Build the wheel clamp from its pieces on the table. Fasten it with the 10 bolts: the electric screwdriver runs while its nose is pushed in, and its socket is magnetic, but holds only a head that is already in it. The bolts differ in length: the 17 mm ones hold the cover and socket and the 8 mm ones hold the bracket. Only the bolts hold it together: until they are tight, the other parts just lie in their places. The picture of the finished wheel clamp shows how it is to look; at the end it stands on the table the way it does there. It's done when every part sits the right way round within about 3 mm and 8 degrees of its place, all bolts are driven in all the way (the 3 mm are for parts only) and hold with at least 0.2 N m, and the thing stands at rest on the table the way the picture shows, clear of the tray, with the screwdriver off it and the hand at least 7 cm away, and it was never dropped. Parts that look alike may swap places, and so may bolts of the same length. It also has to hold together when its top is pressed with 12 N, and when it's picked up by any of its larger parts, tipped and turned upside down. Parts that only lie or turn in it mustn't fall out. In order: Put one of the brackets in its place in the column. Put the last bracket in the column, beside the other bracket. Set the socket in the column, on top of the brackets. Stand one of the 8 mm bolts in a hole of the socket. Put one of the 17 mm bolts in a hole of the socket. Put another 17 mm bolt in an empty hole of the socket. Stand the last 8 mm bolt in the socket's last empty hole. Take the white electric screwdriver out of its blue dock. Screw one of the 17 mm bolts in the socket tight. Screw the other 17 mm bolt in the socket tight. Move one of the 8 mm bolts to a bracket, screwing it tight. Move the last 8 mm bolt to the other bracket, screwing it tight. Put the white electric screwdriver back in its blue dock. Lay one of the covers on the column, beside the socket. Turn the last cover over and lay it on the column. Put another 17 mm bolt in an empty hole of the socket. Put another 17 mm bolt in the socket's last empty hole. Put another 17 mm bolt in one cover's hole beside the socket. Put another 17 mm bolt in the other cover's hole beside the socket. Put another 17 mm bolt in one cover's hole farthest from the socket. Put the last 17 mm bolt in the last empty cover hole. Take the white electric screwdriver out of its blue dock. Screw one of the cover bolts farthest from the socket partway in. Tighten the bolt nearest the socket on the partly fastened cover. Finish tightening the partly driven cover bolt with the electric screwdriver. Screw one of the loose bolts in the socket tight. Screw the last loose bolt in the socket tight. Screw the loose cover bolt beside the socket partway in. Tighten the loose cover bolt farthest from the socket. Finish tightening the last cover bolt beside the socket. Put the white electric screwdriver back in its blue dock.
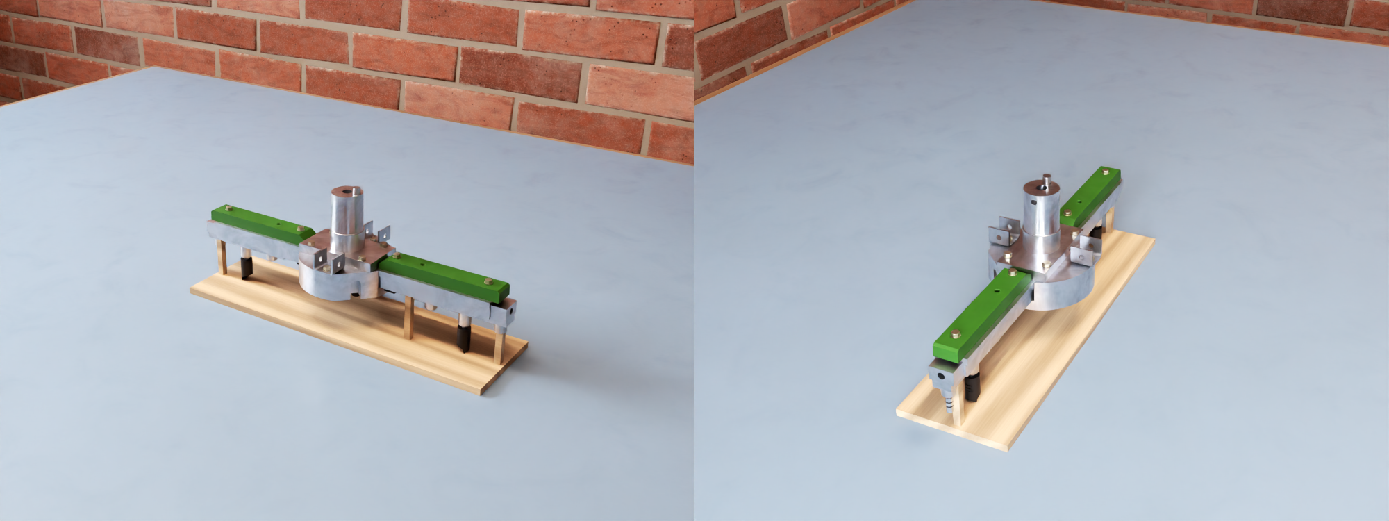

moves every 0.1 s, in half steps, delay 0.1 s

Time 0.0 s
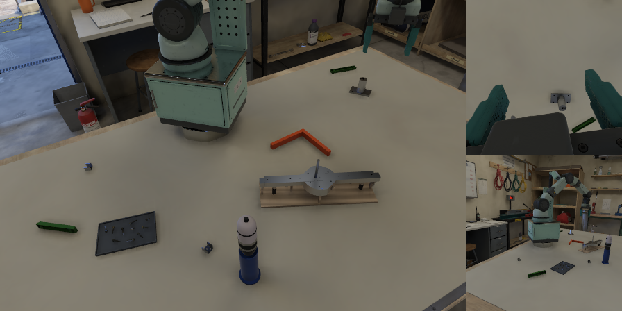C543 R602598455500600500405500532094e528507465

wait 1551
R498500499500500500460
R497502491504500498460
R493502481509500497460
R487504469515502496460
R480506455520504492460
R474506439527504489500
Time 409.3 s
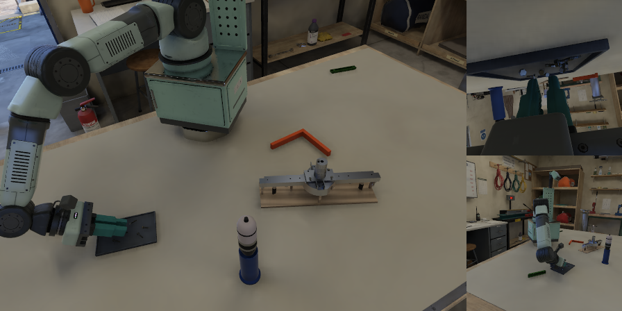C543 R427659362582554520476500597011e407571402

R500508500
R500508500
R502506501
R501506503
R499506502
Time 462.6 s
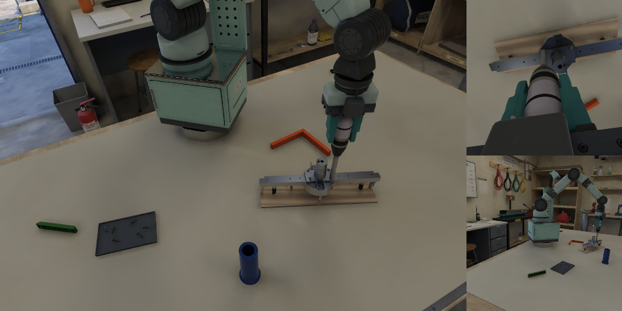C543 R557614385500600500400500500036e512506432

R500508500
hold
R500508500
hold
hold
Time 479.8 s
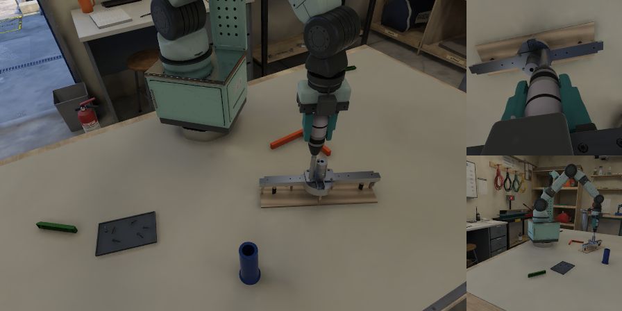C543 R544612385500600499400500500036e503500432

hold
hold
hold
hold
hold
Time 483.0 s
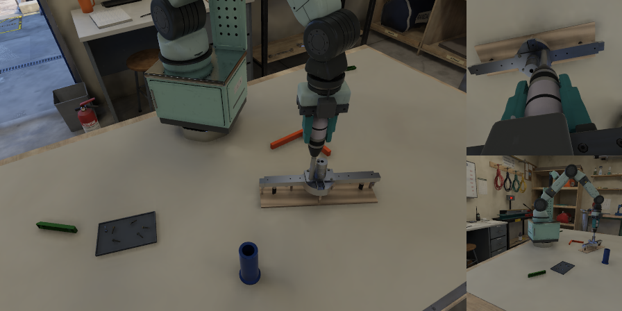C543 R544613385500600500400500500036e503501431

hold
hold
hold
R498508499
hold
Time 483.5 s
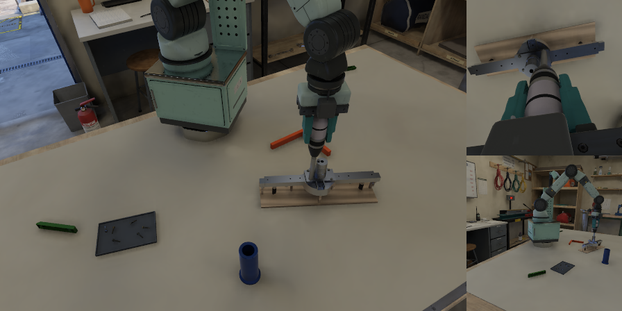C543 R544614385500600500400500500036e503501431

hold
hold
hold
hold
R500508500
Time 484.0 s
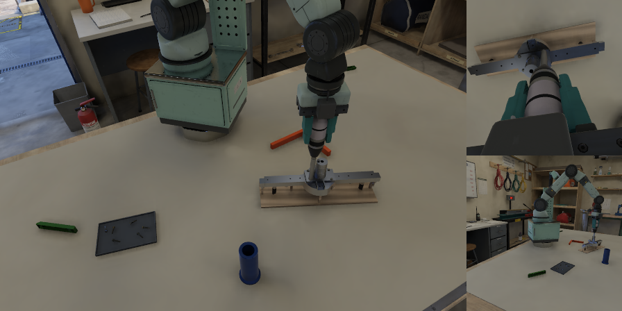C543 R544614385500600500400500500036e503501431

hold
hold
hold
hold
hold
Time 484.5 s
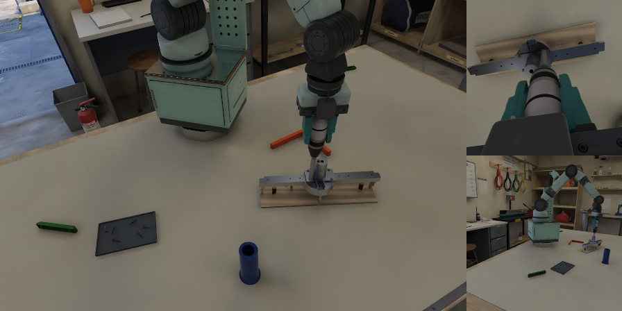C543 R544614385500600500400500500036e503501431

hold
hold
hold
Re488502485
hold
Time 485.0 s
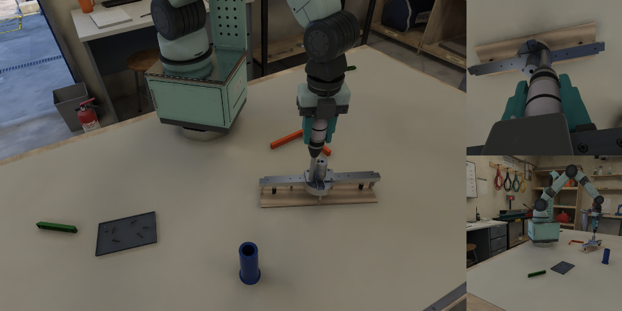C543 R544614385500600500400500500036e503501431

hold
hold
hold
R498508499
hold
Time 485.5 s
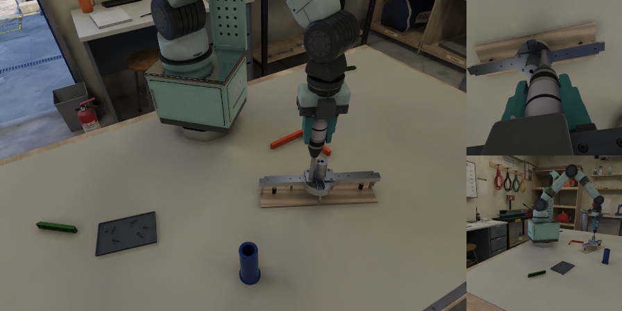C543 R544614385500600500400500500036e502501429

hold
hold
hold
hold
R500508500
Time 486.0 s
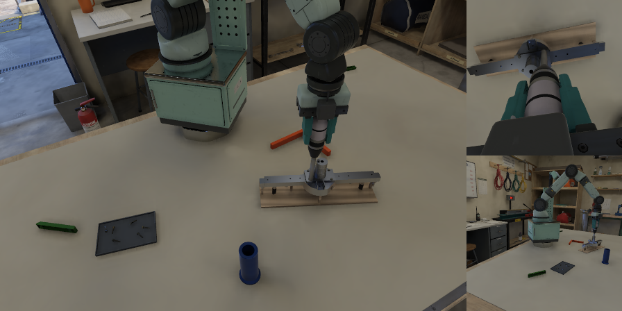C543 R544614385500600500400500500036e501501429

hold
hold
hold
hold
hold
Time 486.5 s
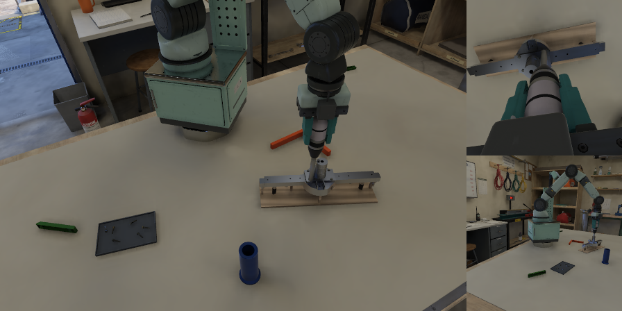C543 R544615385500600500400500500036e502502429

hold
R498508499
hold
hold
hold
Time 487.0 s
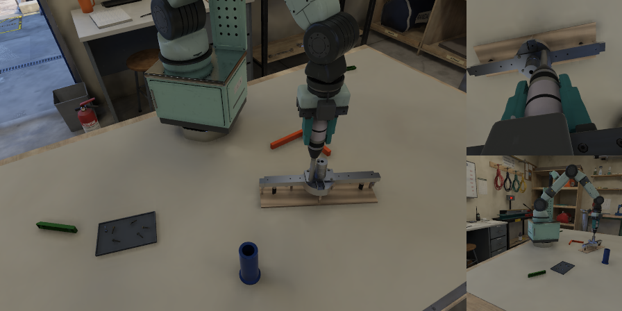C543 R544615385500600500400500500036e502502429

hold
hold
R500508500
hold
hold
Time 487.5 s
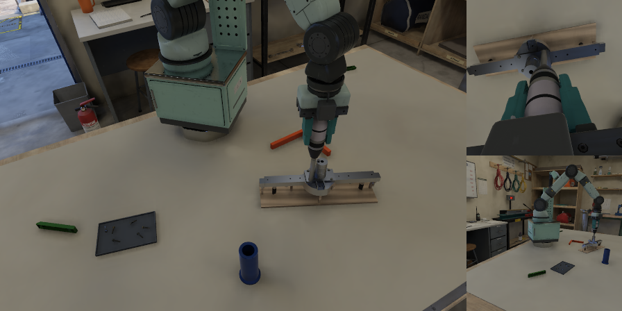C543 R544615385500600500400500499036e502502429

hold
hold
hold
hold
hold
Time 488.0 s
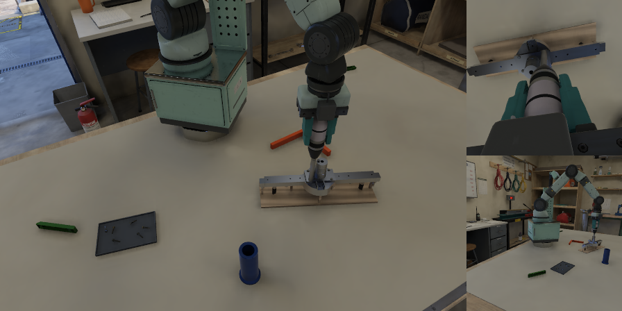C543 R544615385500600500400500500036e502502429

hold
hold
hold
hold
hold
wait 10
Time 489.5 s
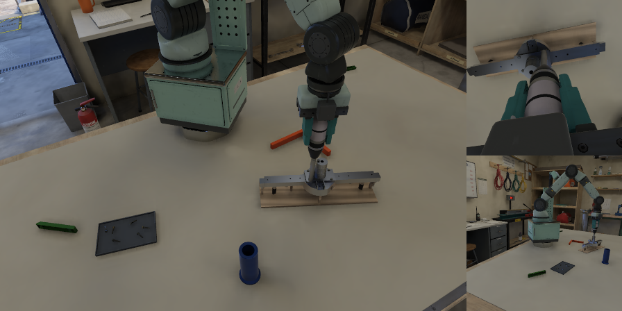C543 R544615385500600500400500500036e502502429

R498508499
R498506499
hold
hold
hold
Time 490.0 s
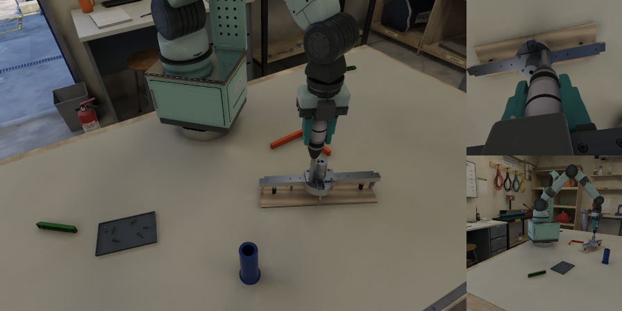C543 R544615385500600500400500500036e502502429

hold
hold
hold
hold
hold
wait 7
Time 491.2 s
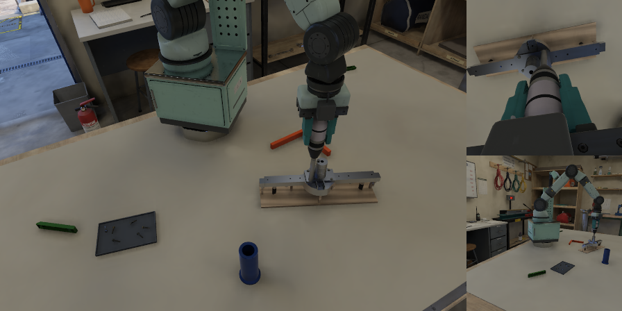C543 R544615385500600500400500500036e502502429

hold
hold
hold
hold
R500510500
R500508500
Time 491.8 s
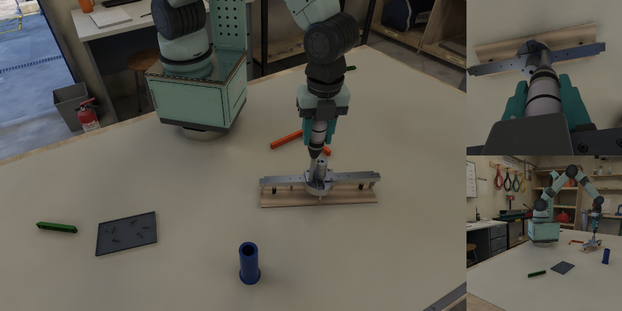C543 R544615385500600500400500500036e502502429

hold
R498504499
R500500500
R500496500
R500490500
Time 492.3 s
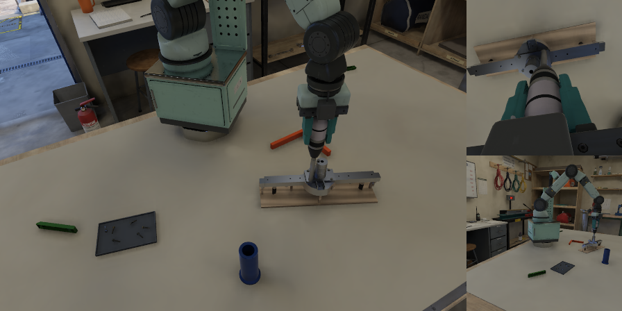C543 R544614385500600500400500500036e502502429

R500486500
R500482500
R500476500
R501466498
R501452498
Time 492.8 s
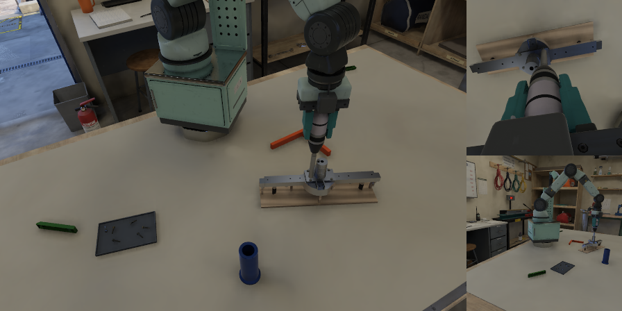C543 R544610385500600499400500500036e500500430

R501438498
R503430499
R506428502
R514440507
R526454515
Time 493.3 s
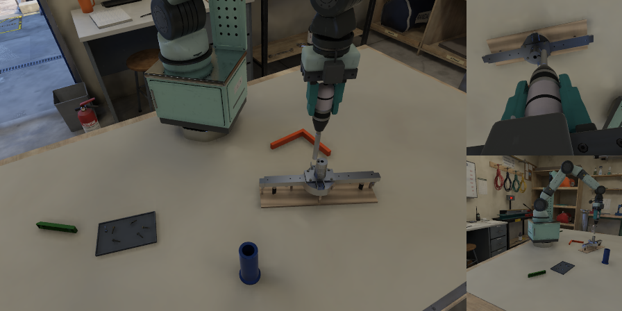C543 R545593385500600499400500500036e496494436

R536478522
R542502523
R542524521
R538542516
R525550510
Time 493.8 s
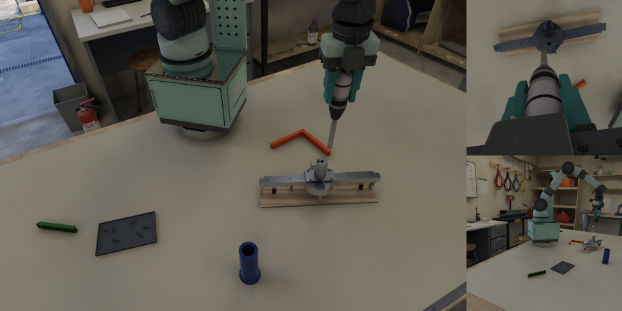C543 R555593391500600499400500500036e500495438

R512554503
R502550501
R499542502
R499530502
R500518500
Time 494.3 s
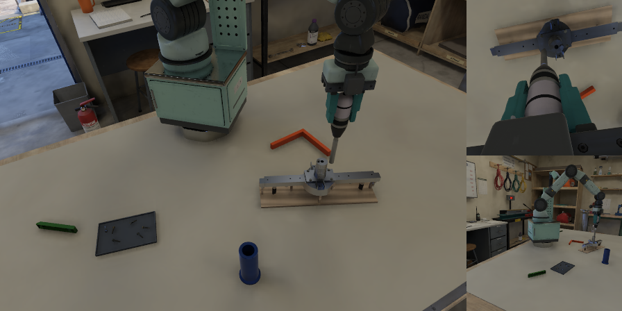C543 R557606392500600499400500500036e505500434

R500508500
hold
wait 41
R499500502
R499504504
R500506507
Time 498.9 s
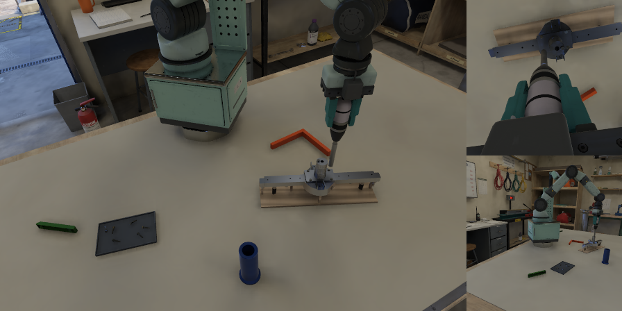C543 R557608392500600499400500500036e506501434

R500506507
R498506506
R499508504
R501508503
R500506500
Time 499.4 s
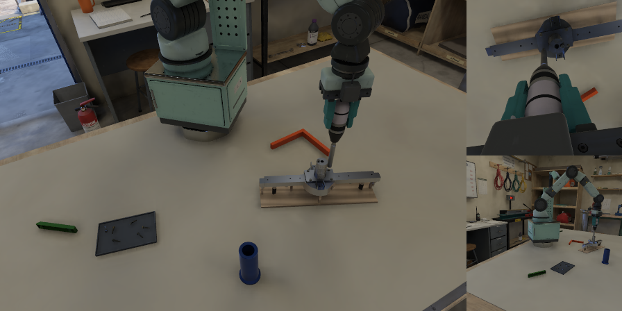C543 R557611394500600499400500500036e507502434

R499506502
R499504502
R500502500
hold
R500502500
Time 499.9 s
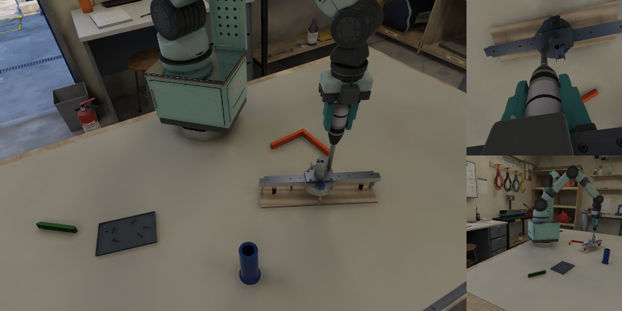C543 R557613394500600499400500500036e507502433

R500502500
R500502500
R500502500
R500502500
R500498500
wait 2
